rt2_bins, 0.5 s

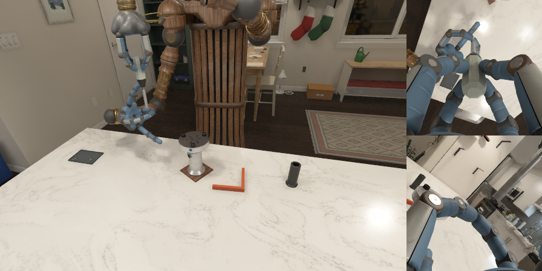R 616 -209 1028, 33 91 23, 94 -34 -1, 0, tips 0 -8 162, 132 0 168, 0 9 162, -131 0 169. L 617 -216 1239, 2 1 -100, 35 94 1, 27, tips 0 23 179, 24 0 178, 0 -24 178, -23 0 178. Base. Camera 1384 189 1434, -83 -18 -53, -19 98 -5

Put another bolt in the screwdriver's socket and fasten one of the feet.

0 128 128 128 128 128 128 255 128 128 128 128 128 128 128 128 128 128 128 128 128 127 119 128 128 126 239 128 128 128 128 128 128 128 127 129 128 128 128 128 128 128
